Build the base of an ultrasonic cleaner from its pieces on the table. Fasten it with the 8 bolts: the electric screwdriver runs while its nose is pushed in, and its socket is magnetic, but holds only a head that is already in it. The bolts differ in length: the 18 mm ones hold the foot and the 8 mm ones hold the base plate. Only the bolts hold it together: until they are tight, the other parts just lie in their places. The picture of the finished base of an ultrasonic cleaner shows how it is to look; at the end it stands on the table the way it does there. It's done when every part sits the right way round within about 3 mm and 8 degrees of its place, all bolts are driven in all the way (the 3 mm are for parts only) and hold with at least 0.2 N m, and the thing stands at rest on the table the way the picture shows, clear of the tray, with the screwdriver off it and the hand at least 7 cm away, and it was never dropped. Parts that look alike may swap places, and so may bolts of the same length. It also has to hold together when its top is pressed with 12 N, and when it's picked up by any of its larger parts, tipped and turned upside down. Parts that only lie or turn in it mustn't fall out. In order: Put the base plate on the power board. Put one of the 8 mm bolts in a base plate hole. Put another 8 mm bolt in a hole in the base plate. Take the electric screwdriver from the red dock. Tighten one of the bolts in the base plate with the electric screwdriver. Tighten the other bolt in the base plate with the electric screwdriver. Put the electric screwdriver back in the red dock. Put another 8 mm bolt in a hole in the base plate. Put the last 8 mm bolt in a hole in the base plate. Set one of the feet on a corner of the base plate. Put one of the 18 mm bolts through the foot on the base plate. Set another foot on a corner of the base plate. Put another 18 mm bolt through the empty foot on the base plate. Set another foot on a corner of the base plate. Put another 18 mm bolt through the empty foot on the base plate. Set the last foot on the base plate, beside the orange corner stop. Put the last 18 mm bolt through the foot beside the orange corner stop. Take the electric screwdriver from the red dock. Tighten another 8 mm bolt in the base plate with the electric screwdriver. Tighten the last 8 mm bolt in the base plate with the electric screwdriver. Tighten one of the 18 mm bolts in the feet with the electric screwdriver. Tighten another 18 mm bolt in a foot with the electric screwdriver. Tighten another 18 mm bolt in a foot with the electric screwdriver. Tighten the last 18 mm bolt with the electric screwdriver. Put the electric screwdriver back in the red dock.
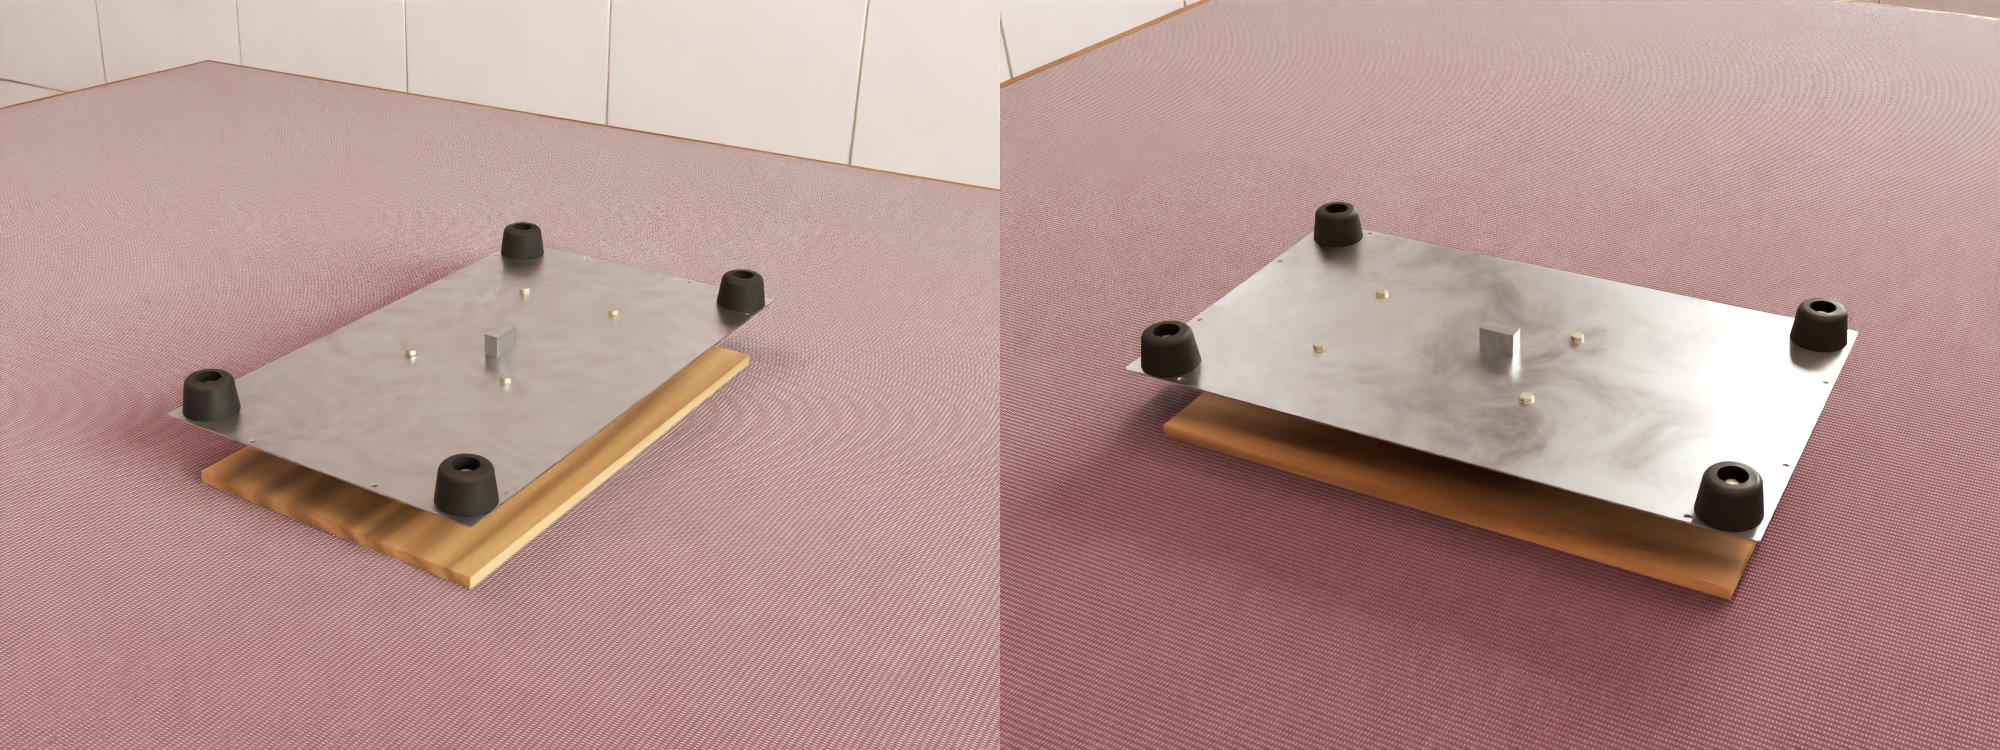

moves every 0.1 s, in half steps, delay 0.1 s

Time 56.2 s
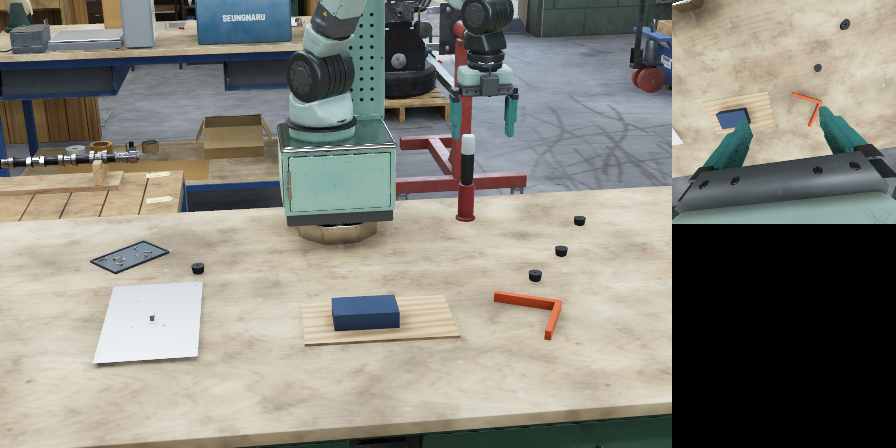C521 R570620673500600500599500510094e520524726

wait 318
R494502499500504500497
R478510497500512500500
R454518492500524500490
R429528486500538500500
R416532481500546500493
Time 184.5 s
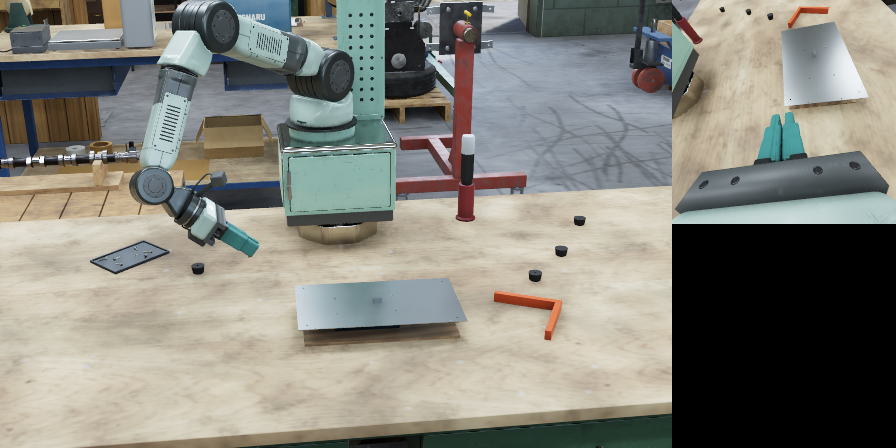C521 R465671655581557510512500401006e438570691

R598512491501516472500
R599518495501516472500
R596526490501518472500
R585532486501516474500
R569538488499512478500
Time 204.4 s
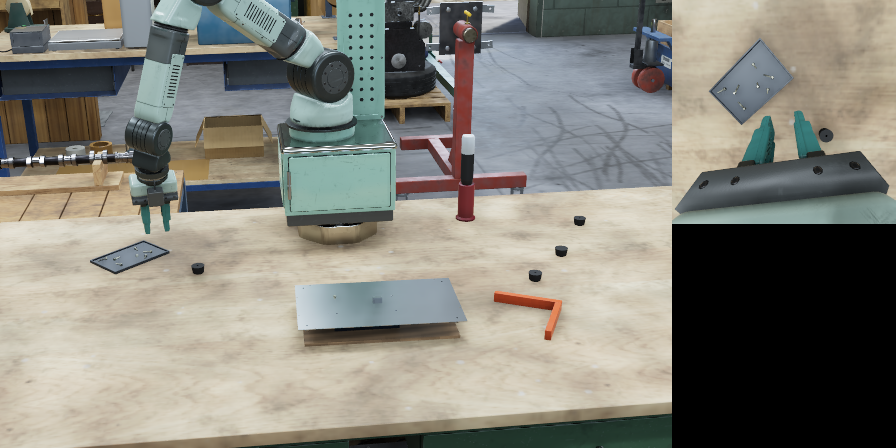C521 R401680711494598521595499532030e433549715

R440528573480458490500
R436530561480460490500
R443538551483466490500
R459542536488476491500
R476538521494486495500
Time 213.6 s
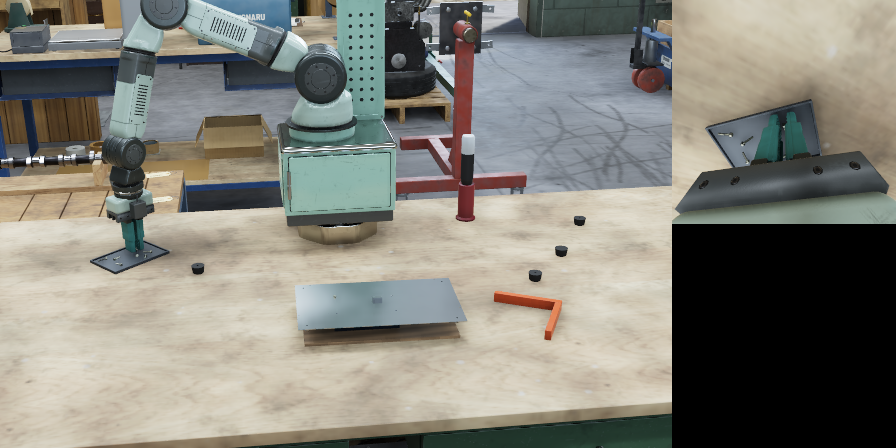C521 R383701731500600500573500568011e409567751

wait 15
R500500500
R500498500
hold
R500498500500500500497
hold
hold
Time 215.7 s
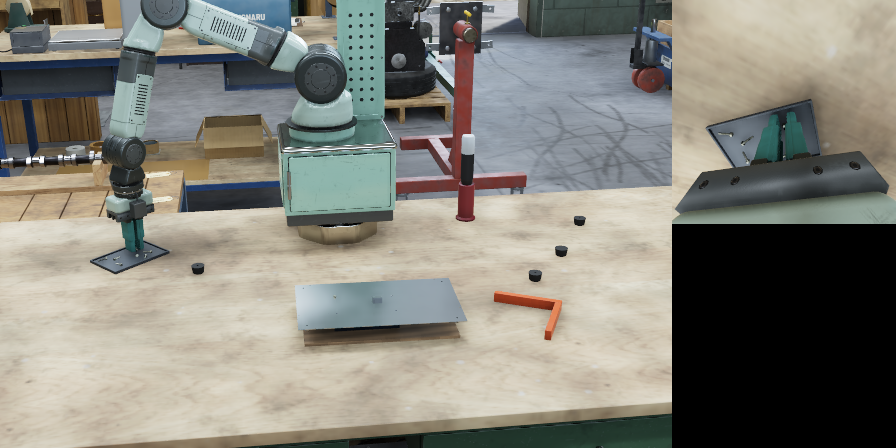C521 R383700731500600500573500568011e409567751

R500500500500500500497
hold
hold
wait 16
R500496500
R502494499
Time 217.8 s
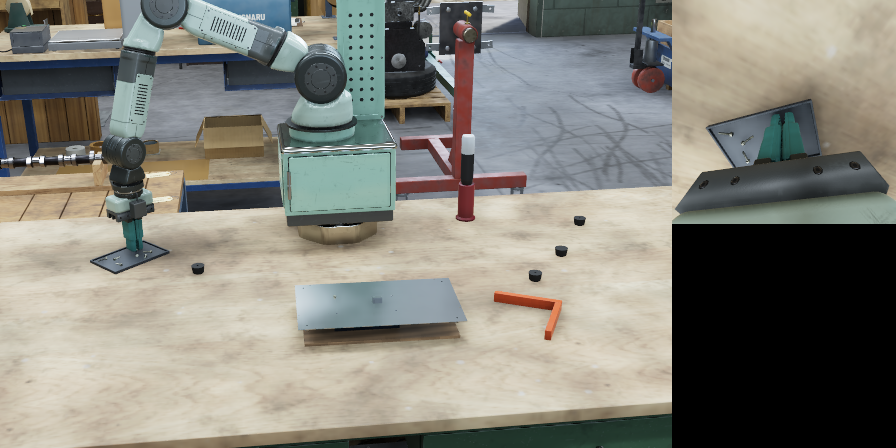C521 R383700731500600500573500568006e409567752

R508498494
R512500489
R507502492
R502504499
hold
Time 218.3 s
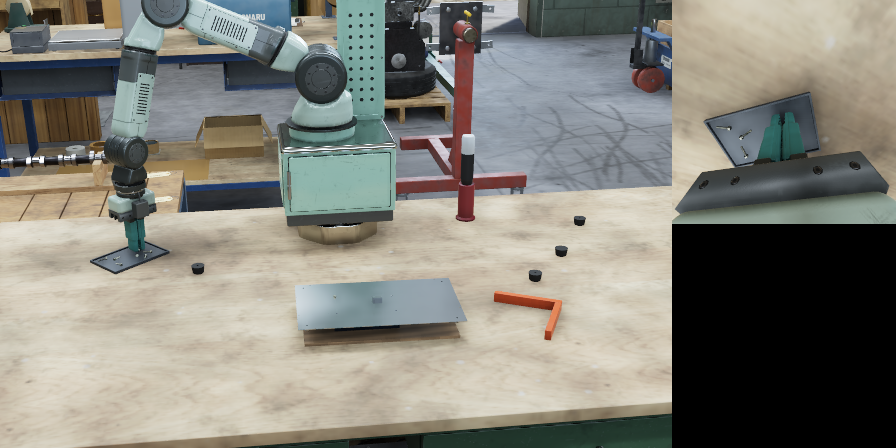C521 R385700729500600500573500568006e409566750

R500502500500500500506
hold
hold
hold
R500498500
R500490500
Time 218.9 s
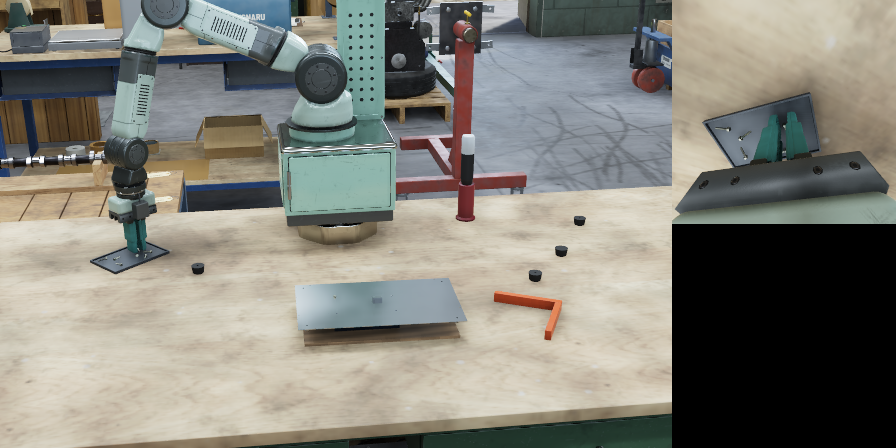C521 R385700729500600500573500568012e409566750

R500486503
R495492506
R493498508500500500512
R494500505
R495500504
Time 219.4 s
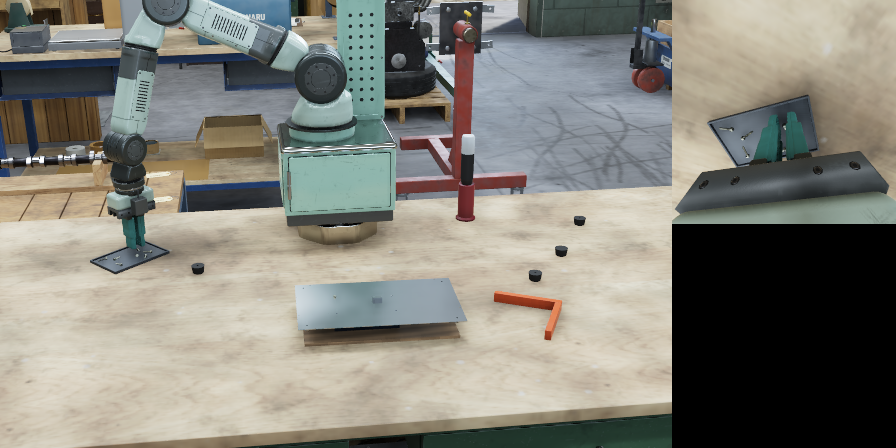C521 R384698731500600500573500568016e410565752

hold
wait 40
R500500500500500500487
R500500500500502500500
R500502500
R500506500
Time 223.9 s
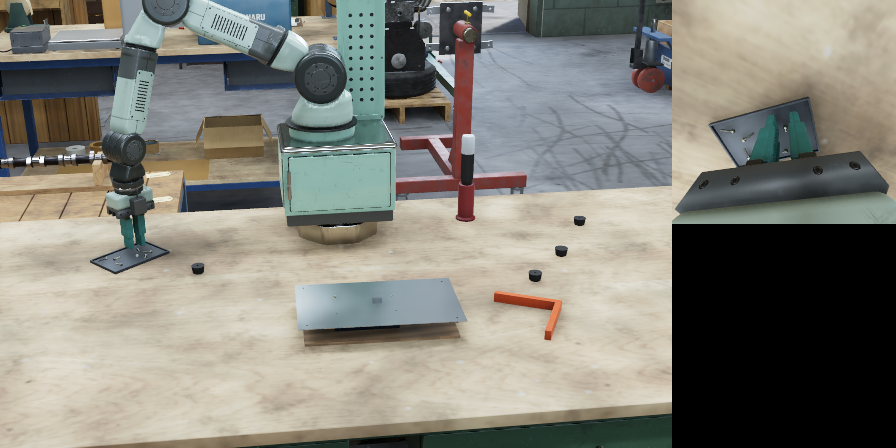C521 R384698731500600500574500567012e409565752

R500508500
R500508500
R500508500
R500506500
R500504500
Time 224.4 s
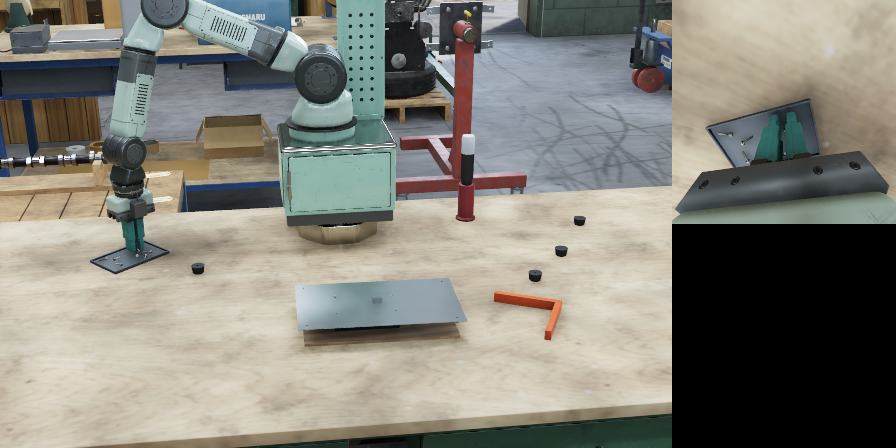C521 R384701731500600500574500567011e409567751

hold
R500502500
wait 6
Re501500492
hold
hold
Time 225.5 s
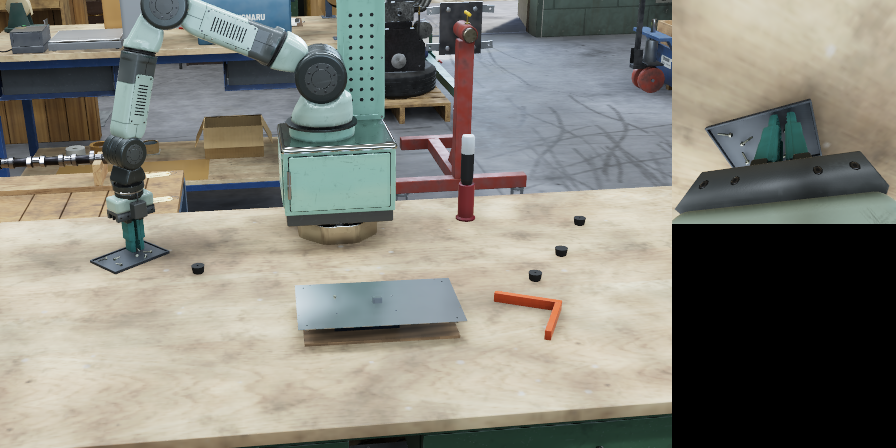C521 R384701731500600500574500567011e409567750

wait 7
R500500500
hold
R500498500
R500498500500500500497
hold
hold
R500500500500500500497
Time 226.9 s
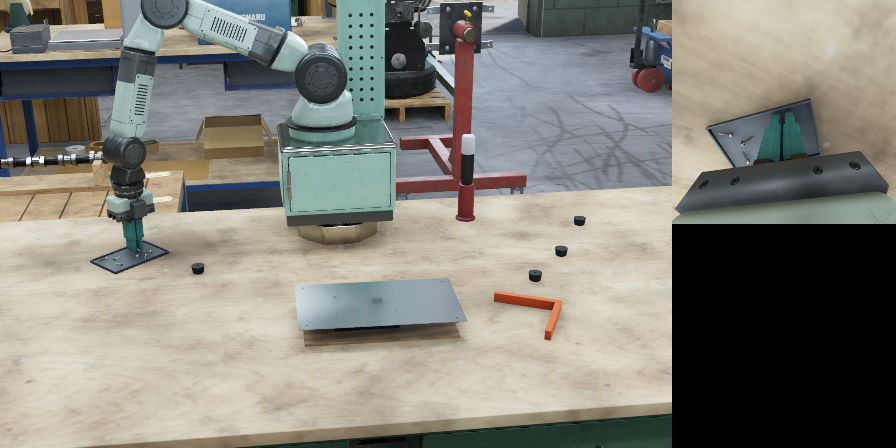C521 R384700731500600500574500567007e409567750

hold
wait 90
R500492500
R502472499
R512454486502506503500
R531446462508518507500
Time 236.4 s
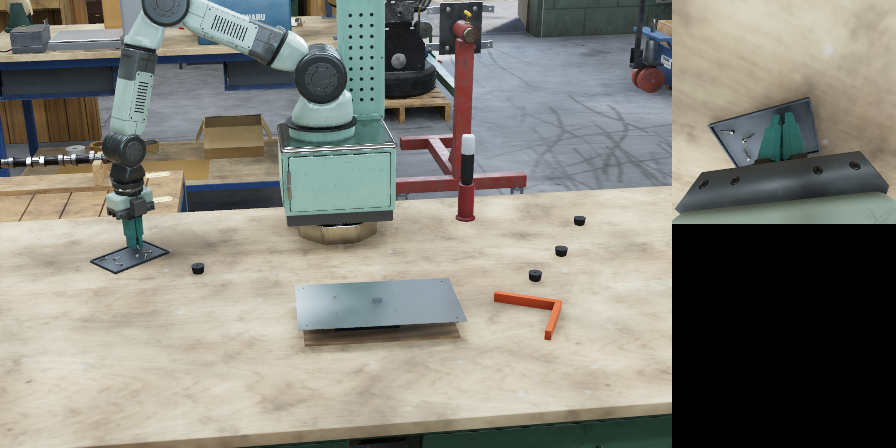C521 R384696730500600500575500567006e412562749

R548448441512526509500
R553456435514530509500
R557462427517532510500
R558470424519534508500
R558472421519534508500
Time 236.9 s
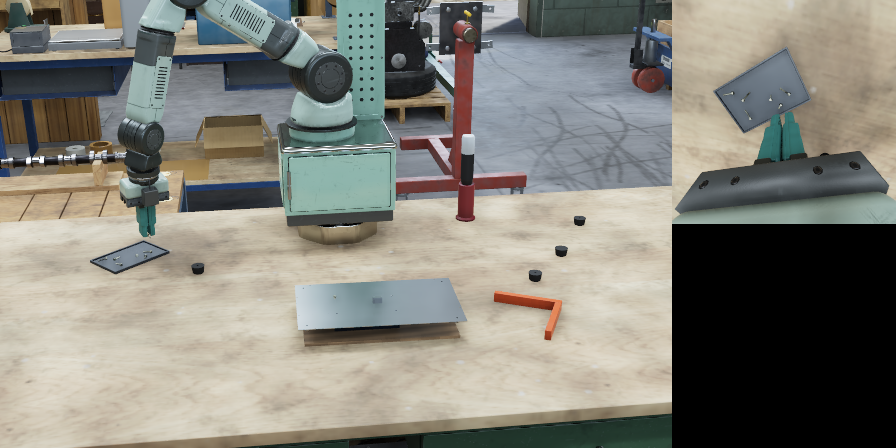C521 R398684713493599514589500545006e430550718

R554470419520534507500
R557472419521534504500
R564480422520534503500
R569484425520534503500
R575482423521534502500
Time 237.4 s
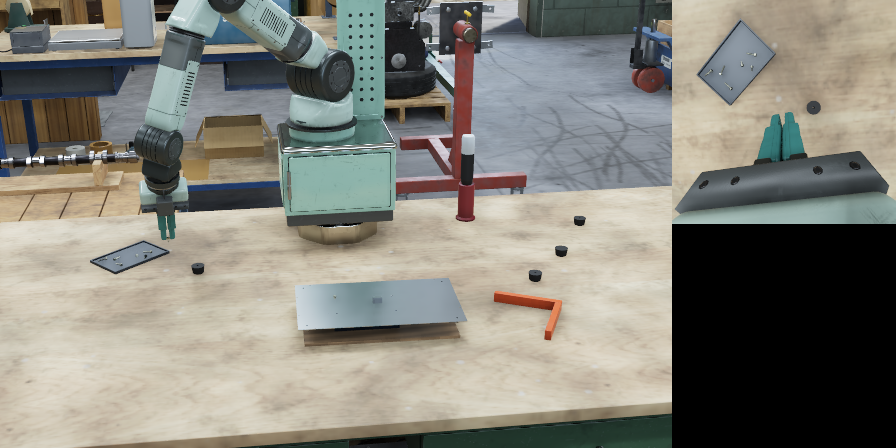C521 R412677693495595532599500517006e444550701

R577482432521534502500
R586480435522536499500
R588482441520536497500
R587488442521536494500
R591492444521536494500
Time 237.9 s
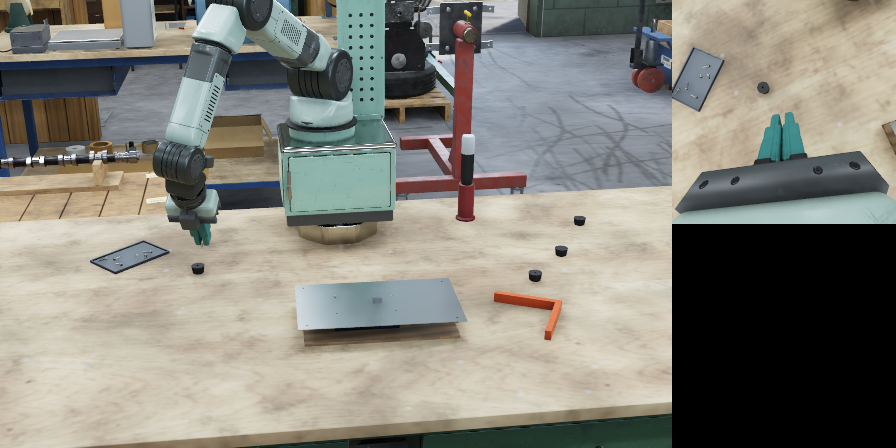C521 R437672673510585551598500480006e458559685

R594494449522538493500
R598496454520538490500
R600498457519538488500
R603498464519536488500
R603500477516534488500
